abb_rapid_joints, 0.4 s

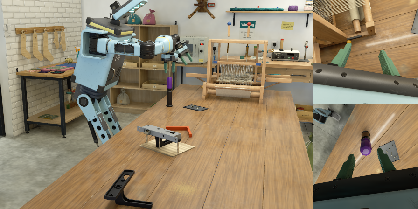R joints 103 6 -81 87 -95 98 -57, 457 37 252, 0 1 -100, 69 72 0, 53. L joints 67 60 -37 115 -126 85 10, 540 350 282, 57 0 -82, -41 -86 -29, 67. Torso joints 468. Base. Camera 966 -2407 637, -23 94 -24, 97 24 1
T_ROB_R: MoveAbsJ [103.1,6.3,-81.2,86.7,-95.5,97.5,-56.7], vmax, fine, tool0;
T_ROB_R: g_MoveTo 53.3;
T_ROB_L: MoveAbsJ [67.1,59.7,-37.3,115.5,-125.5,85.3,10.3], vmax, fine, tool0;
T_ROB_L: g_MoveTo 66.9;
Set_torso [468.3];
Set_base [0.0,0.0,0.0];

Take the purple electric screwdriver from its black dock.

T_ROB_R: MoveAbsJ [101.4,6.7,-83.0,86.2,-96.6,95.4,-69.0], vmax, fine, tool0;
T_ROB_R: g_MoveTo 52.1;
Set_base [0.0,-0.1,0.0];
